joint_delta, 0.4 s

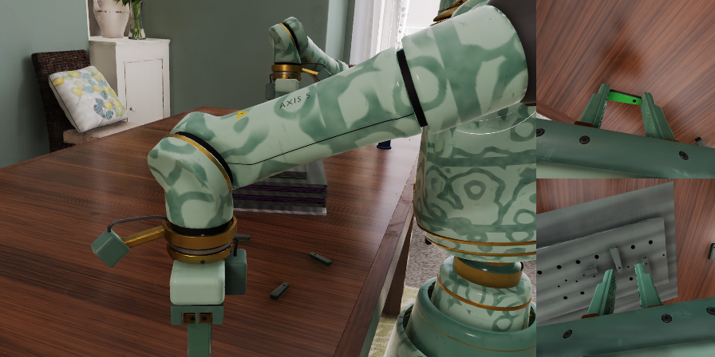R joints 72 17 -60 104 123 -137 -71, 449 -24 140, -6 16 -98, -33 93 17, 26. L joints 82 103 -95 98 114 -76 42, 312 600 53, 1 -3 -100, 44 -90 3, 42. Torso joints 252. Base. Camera 98 986 391, 34 -89 -31, -93 -37 4

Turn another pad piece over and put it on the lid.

R390467714405507605301500 L476481577599551476888490 T499 B500500500
